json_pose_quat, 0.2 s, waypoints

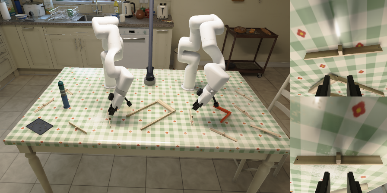R 495 -242 76, 14 -43 -89, 95 31 0, 24. L 455 312 105, -11 -43 -90, 97 -22 -1, 24. Camera 1507 12 891, -82 -3 -57, -4 100 1
{"right": {"position": [0.495, -0.242, 0.076], "rotation": [0.191, 0.569, 0.788, -0.137], "gripper": 0.024}, "left": {"position": [0.455, 0.312, 0.105], "rotation": [0.137, 0.761, 0.608, -0.179], "gripper": 0.024}}

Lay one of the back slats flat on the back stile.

{"left": {"position": [0.457, 0.317, 0.086], "rotation": [0.155, 0.721, 0.653, -0.172]}}
